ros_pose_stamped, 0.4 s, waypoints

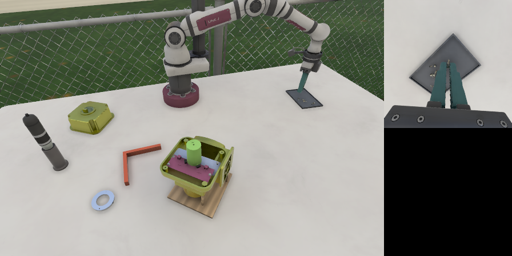R 139 527 39, -1 0 -100, -61 80 1, 6. Camera 866 -125 561, -74 15 -65, 22 97 -4
pose: {position: {x: 0.1395, y: 0.5271, z: 0.0386}, orientation: {x: 0.319, y: -0.948, z: -0.003, w: 0.004}}
gripper: {position: 0.0060}

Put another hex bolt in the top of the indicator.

pose: {position: {x: 0.1437, y: 0.5307, z: 0.0395}, orientation: {x: 0.037, y: -0.999, z: -0.003, w: 0.005}}
gripper: {position: 0.0001}
